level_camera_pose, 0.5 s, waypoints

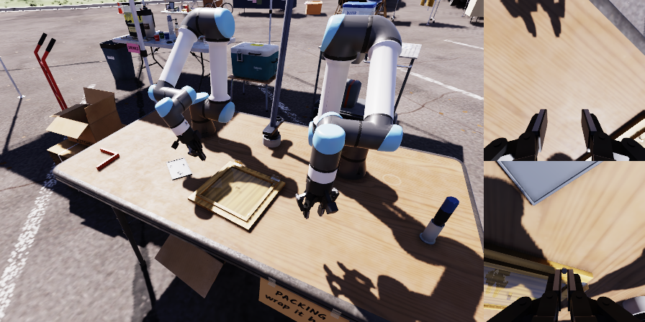R -205 681 958, 44 90 -1, 10 -4 99, 6. L 214 622 554, 0 100 0, -98 0 -19, 40. Camera 773, -2 60 80, 100 3 0
R449670490544590499510496599006 L554656389500600500402500481040

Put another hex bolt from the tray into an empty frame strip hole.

R468668489504600508472494596006 L553655389500600500402500482040
